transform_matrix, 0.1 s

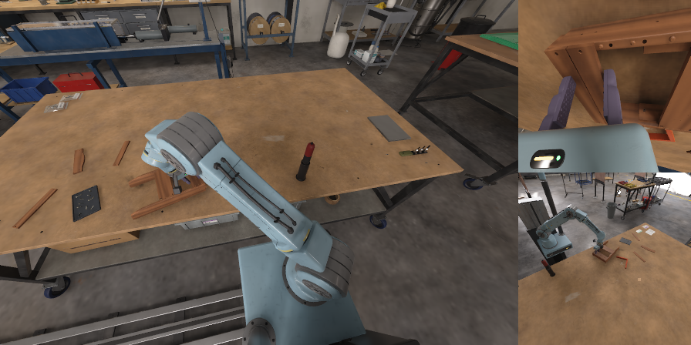R 490 384 59, 6 -21 -98, -28 94 -22, 38. Base. Camera 13 170 675, 60 -12 -79, -20 -98 0
matrix: -0.959 -0.276 0.059 0.490 -0.283 0.935 -0.214 0.384 0.004 -0.222 -0.975 0.059; gripper: 0.038
base: 0.000 0.000 0.000

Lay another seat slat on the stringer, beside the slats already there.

matrix: -0.959 -0.276 0.060 0.489 -0.283 0.935 -0.213 0.386 0.003 -0.222 -0.975 0.063; gripper: 0.040
